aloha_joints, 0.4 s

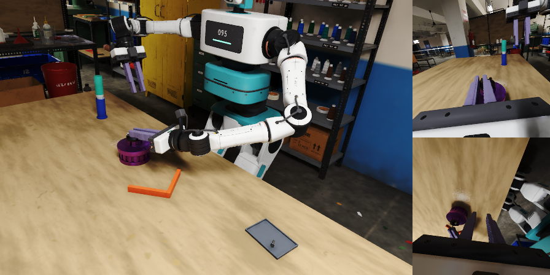R joints 77 62 -72 112 -75 78 139, 419 -180 941, 0 45 -89, -100 1 0, 30. L joints 45 39 -63 79 -34 38 -95, 560 31 874, 29 -94 -16, -95 -30 1, 11. Torso joints 332. Base. Camera 1010 854 1337, -61 -64 -46, -74 67 6
[0.779, 0.689, -1.100, 1.375, -0.589, 0.665, -1.655, 0.08, 1.348, 1.088, -1.249, 1.959, -1.311, 1.367, 2.420, 0.24, 0.332, 0.000, 0.000, 0.000]

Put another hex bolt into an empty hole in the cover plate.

[0.767, 0.679, -1.094, 1.357, -0.587, 0.674, -1.673, 0.04, 1.348, 1.088, -1.249, 1.959, -1.311, 1.367, 2.420, 0.24, 0.332, 0.000, 0.000, 0.000]
